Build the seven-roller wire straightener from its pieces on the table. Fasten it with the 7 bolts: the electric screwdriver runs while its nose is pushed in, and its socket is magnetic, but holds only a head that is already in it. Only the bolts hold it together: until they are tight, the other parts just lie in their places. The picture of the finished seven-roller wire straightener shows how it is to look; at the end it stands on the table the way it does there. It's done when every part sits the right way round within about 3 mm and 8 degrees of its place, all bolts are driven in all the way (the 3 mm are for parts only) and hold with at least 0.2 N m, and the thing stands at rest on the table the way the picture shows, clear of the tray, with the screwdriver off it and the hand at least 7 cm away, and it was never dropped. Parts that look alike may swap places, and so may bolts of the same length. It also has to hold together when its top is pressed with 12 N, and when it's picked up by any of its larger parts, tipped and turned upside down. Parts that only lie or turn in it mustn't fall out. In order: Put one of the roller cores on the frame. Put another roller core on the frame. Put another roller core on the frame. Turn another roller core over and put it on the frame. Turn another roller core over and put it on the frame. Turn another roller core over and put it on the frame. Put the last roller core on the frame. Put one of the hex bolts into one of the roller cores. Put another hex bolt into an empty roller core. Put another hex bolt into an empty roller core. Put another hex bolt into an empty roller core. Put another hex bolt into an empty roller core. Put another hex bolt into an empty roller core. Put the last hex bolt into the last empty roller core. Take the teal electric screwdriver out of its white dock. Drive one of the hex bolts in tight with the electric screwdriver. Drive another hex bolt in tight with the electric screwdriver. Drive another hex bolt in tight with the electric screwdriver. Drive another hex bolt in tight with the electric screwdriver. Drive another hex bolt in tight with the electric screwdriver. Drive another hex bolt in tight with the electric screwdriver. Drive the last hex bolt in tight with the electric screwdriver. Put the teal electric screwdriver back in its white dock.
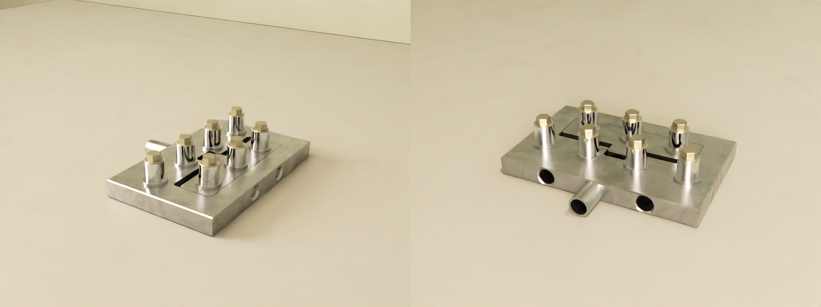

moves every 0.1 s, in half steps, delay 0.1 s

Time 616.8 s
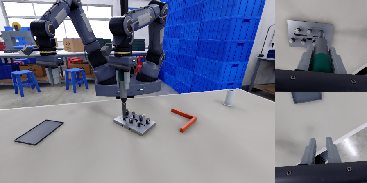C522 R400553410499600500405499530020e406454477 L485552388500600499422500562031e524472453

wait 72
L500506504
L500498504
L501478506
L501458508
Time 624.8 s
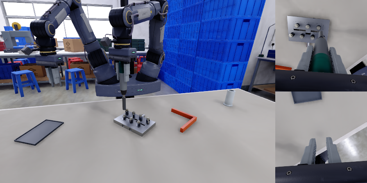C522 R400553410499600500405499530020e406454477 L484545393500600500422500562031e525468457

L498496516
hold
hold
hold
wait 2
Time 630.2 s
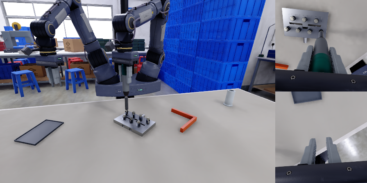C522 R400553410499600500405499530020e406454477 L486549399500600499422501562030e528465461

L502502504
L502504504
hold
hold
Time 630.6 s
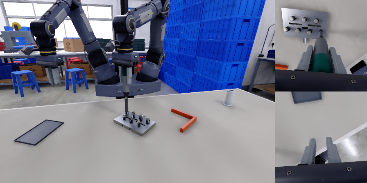C522 R400553410499600500405499530020e406454477 L487550399500600499422501562031e528465461

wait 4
L500506504
L500508502
L500508502
L500508502
L500510502
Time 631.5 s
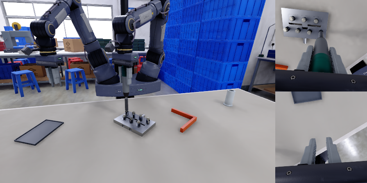C522 R400553410499600500405499530020e406454477 L486551399500600500422501562031e527465460

hold
L500508502
L500508502
L500510502
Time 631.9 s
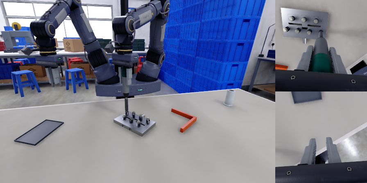C522 R400553410499600500405499530020e406454477 L486551399501600500422501562031e527466460

hold
hold
L502510504
hold
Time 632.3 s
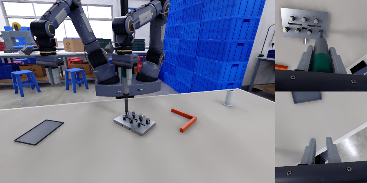C522 R400553410499600500405499530020e406454477 L486552399501600500422501562031e527466460

hold
L500510502
hold
hold
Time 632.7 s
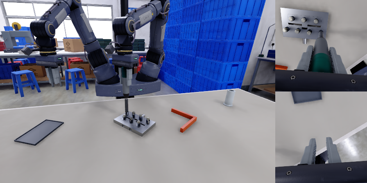C522 R400553410499600500405499530020e406454477 L486552399500600500422501562031e527466460

L500510504
hold
hold
L500510502
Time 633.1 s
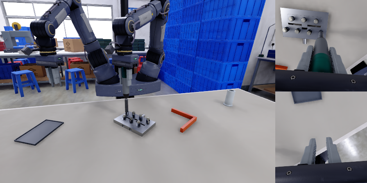C522 R400553410499600500405499530020e406454477 L486552399501600500422501562031e527466460

hold
hold
L500510504
L500510502
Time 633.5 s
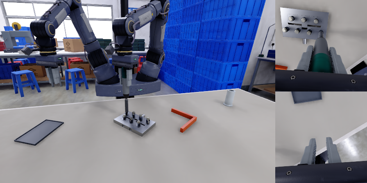C522 R400553410499600500405499530020e406454477 L486552399501600500421501562031e527466460

hold
hold
hold
hold
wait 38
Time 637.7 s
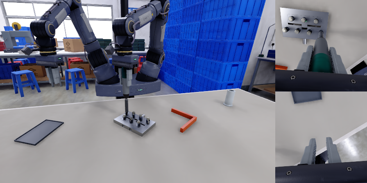C522 R400553410499600500405499530020e406454477 L486552399501600500422501562031e527466460

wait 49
L500506504
L500494504
L506478499
L515460490
L530454480
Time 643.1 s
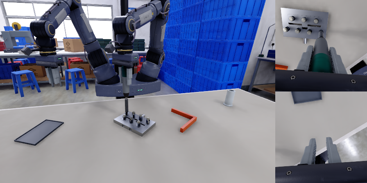C522 R400553410499600500405499530020e406455477 L487550398500600500422500562031e527466460

L541470475
L540494477
L528504483
L515504492
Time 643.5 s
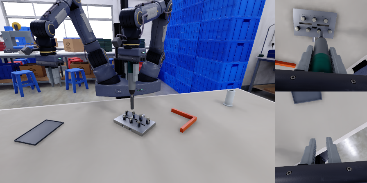C522 R400553410499600500405499530020e406454477 L494546393500600500422500562031e531466460

hold
hold
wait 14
L500500504
L500506504
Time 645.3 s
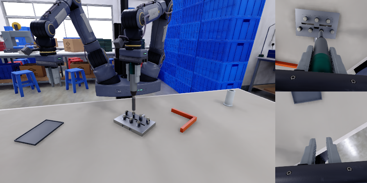C522 R400553410499600500405499530020e406454477 L495546392500600500422500562031e531466459

L500508502
L500510502
L500510502
L502510504
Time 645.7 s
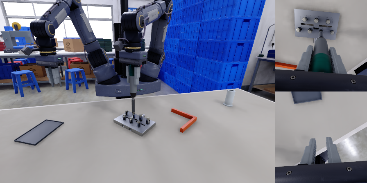C522 R400553410499600500405499530020e406454477 L495549392500600500422500562031e531467459

L502510504
hold
L500506502
hold
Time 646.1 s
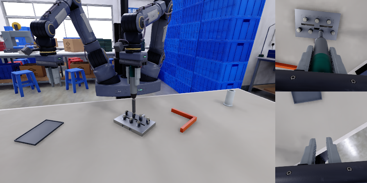C522 R400553410499600500405499530020e406454477 L495549392501600499422501562031e531467458

L501508506
hold
hold
L502502504
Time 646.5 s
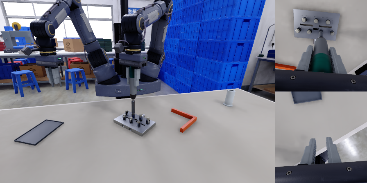C522 R400553410499600500405499530020e406454477 L495550392500600499422500562031e531467458

L502504504
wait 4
Le505506493
L502504502
L502506502
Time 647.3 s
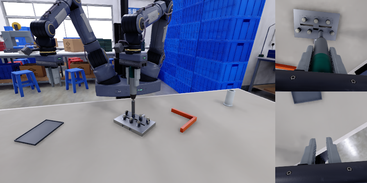C522 R400553410499600500405499530020e406454477 L495550392500600499422500562031e532467458

L500508502
L500510502
L500508502
L500508502
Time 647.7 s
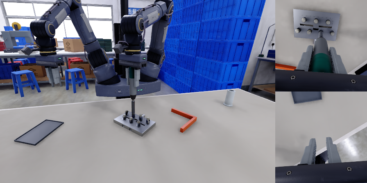C522 R400553410499600500405499530020e406455477 L495551392500600500422500562031e532468457

L500508502
L500508502
L500508502
L500510502
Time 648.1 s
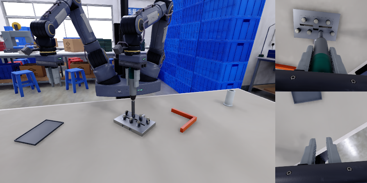C522 R400553410499600500405499530020e406455477 L494551392500600500422500562031e531468457

hold
hold
hold
hold
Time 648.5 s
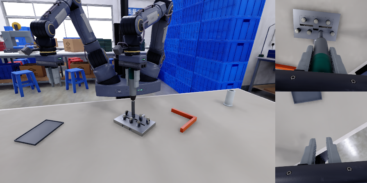C522 R400553410499600500405499530020e406455477 L494552392501600500422501562031e531468457

L502510504
hold
hold
L500510502
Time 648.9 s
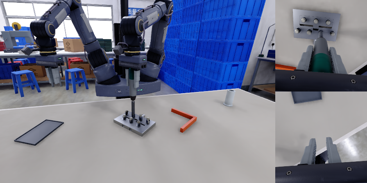C522 R400553410499600500405499530020e406455477 L495552392500600500422500562031e531468457

hold
hold
hold
L500510502
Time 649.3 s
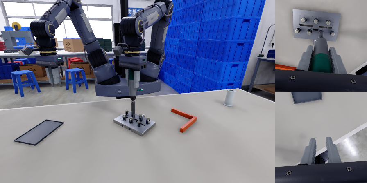C522 R400553410499600500405499530020e406455477 L494552392500600500422500562031e531468457

hold
hold
L500510502
hold
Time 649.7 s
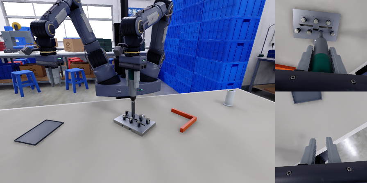C522 R400553410499600500405499530020e406455477 L495552392500600500421500562031e531468457

hold
hold
hold
hold
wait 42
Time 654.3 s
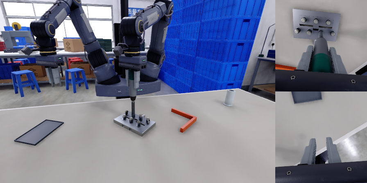C522 R400553410499600500405499530020e406455477 L495552392500600500422500562031e531468457

hold
hold
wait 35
L500506502
L500496502
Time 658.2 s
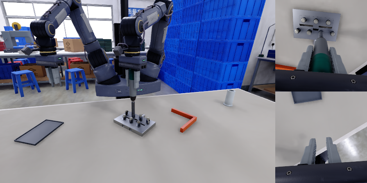C522 R400553410499600500405499530020e406455477 L495552392500600500422500562031e531468457

L506480499
L517462492
L530454480
L539468473
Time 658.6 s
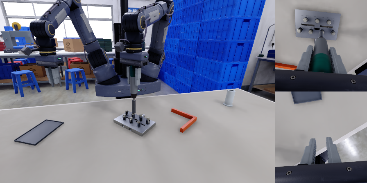C522 R400553410499600500405499530020e406455477 L497548391500600500422500562031e532468457

L535490476
L526502483
L513504492
L506502499
